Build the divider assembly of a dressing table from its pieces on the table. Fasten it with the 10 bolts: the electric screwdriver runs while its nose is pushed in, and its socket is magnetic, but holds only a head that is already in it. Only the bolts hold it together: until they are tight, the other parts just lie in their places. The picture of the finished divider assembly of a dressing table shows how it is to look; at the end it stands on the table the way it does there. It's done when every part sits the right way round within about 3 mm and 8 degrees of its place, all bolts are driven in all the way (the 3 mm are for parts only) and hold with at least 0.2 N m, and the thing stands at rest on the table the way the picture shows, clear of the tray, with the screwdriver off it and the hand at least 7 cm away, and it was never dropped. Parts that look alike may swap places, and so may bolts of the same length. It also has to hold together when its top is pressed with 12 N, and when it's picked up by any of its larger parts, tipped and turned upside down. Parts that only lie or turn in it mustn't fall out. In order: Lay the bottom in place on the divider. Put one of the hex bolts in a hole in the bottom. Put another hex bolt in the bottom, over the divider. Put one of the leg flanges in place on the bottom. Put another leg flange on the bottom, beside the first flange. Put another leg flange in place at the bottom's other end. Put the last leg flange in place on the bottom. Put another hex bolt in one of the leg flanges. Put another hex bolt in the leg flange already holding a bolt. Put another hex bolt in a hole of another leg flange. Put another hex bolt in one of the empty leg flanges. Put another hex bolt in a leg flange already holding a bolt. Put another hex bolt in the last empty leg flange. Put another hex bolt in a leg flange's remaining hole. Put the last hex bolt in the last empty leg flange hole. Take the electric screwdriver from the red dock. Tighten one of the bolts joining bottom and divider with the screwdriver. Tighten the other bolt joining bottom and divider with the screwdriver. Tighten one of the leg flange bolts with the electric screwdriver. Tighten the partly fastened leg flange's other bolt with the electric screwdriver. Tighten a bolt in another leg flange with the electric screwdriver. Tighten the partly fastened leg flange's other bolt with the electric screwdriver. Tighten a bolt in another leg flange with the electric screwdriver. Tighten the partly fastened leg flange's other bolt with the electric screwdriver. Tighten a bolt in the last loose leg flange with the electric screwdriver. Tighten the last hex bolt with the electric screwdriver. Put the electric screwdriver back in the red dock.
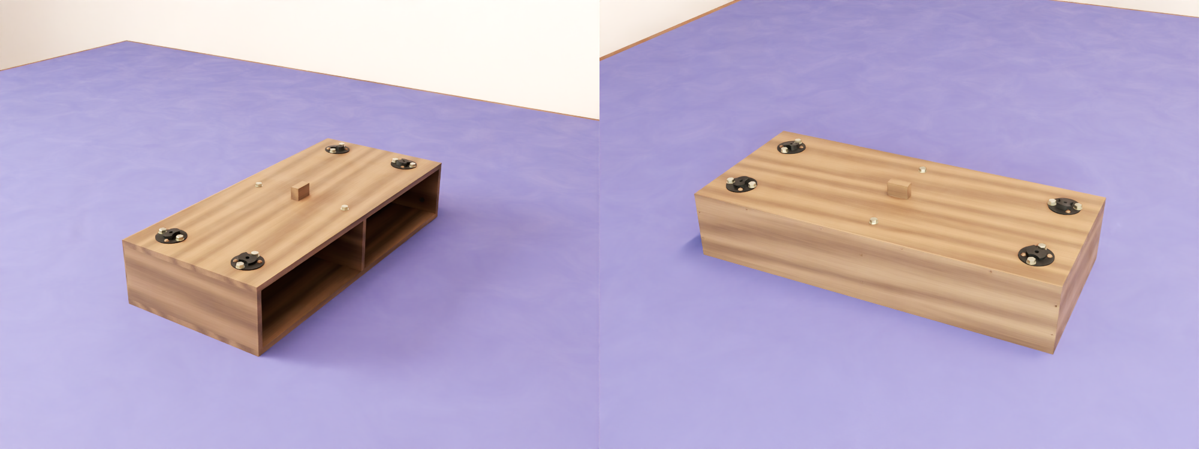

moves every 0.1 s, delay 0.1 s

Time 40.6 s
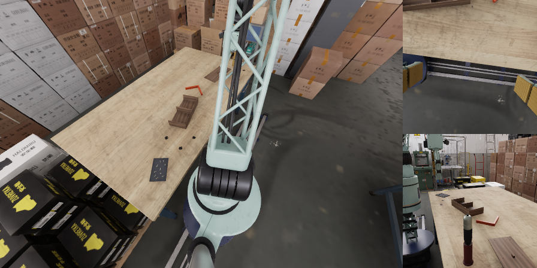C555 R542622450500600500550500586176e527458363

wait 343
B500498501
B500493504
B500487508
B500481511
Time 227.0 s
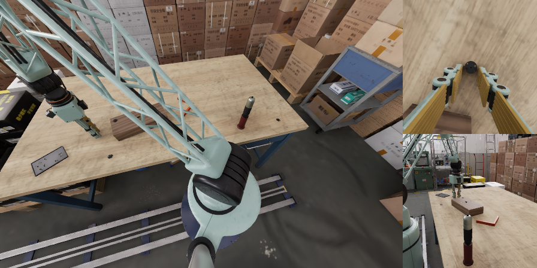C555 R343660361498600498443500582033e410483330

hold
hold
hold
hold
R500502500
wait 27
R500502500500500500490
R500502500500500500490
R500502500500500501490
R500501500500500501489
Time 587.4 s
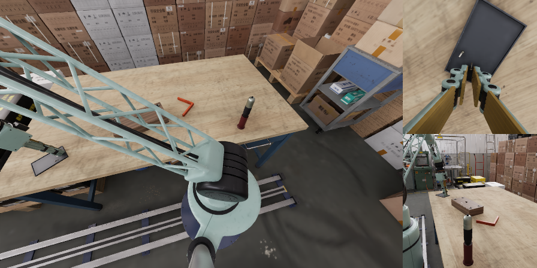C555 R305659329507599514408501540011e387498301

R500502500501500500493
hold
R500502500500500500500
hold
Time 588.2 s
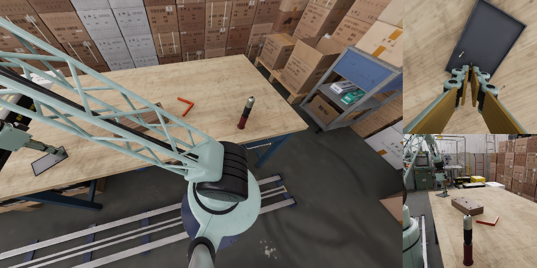C555 R306659329506599514408500540006e387497301

hold
hold
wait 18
R500497500500501500500
R501489501500502500500
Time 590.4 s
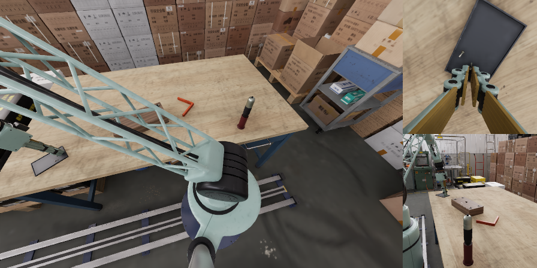C555 R306659329506599514408500540006e387497301

R508479504499509499500
R519471510496519498500
R531471516494526496500
R541475521493528494500
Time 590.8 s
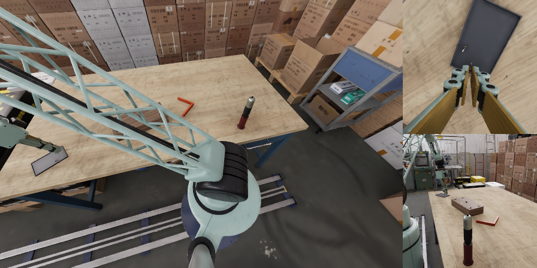C555 R309652331509599512415501553006e391493303

R546483523493529492500
R549486524493528490500
R548488524493527489500
R547490524493527489500
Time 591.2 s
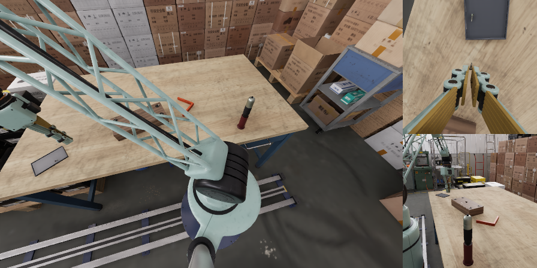C555 R328643340518598497444512582006e400486314

R548492525492527488500
R549493525492527488500
R549494525492527488500
R548495525492527488500
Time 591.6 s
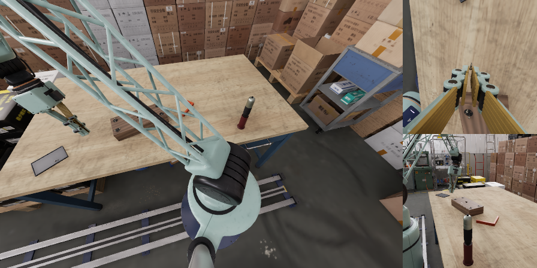C555 R348640350526594479481526595006e407484329

R548497525491526487500
R549499525490526487500
R550499525490526487500
R550498525490527487500
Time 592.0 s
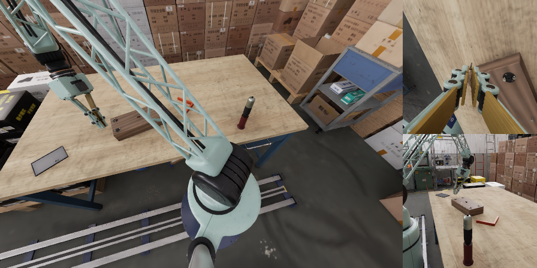C555 R368638360528586458523537590006e416486346

R548497524489527486500
R547498525488526486500
R545499528487526487500
R541500533487527488500
